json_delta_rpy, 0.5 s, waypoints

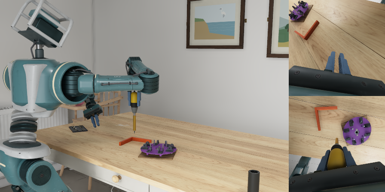R 445 -187 250, 1 1 -100, 41 -91 -1, 36. L 507 201 67, -26 -65 -71, -54 71 -45, 12. Base. Camera -783 -1405 543, 72 68 -14, 68 -73 0

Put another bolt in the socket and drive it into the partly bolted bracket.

{"right": {"position": {"x": -5.4, "y": -118.2, "z": -4.7}, "rotation": {"roll": -0.2, "pitch": 0.1, "yaw": 0.0}, "grip": 0.00}, "left": {"position": {"x": 22.9, "y": 102.2, "z": -16.3}, "rotation": {"roll": 19.6, "pitch": -17.8, "yaw": -27.1}}, "base": {"forward": -0.1, "left": 0.0, "turn_left": 0.0}}
